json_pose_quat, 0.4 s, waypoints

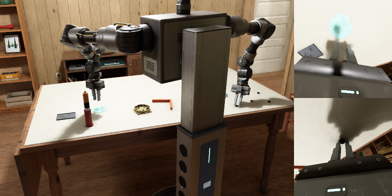R 151 -521 778, -23 45 -86, -89 -45 0, 15. L 557 281 857, 0 0 -100, -82 -57 1, 21. Base. Camera -957 744 1509, 81 -44 -39, -49 -87 -3
{"right": {"position": [0.151, -0.521, 0.778], "rotation": [0.137, -0.822, 0.506, 0.221], "gripper": 0.015}, "left": {"position": [0.557, 0.281, 0.857], "rotation": [0.002, 0.886, -0.463, -0.001], "gripper": 0.021}, "base": [0.000, 0.000, 0.000]}

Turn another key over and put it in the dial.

{"right": {"position": [0.152, -0.520, 0.794], "rotation": [0.136, -0.824, 0.503, 0.222], "gripper": 0.012}, "left": {"position": [0.549, 0.267, 0.860], "rotation": [0.034, 0.893, -0.449, 0.004], "gripper": 0.026}}
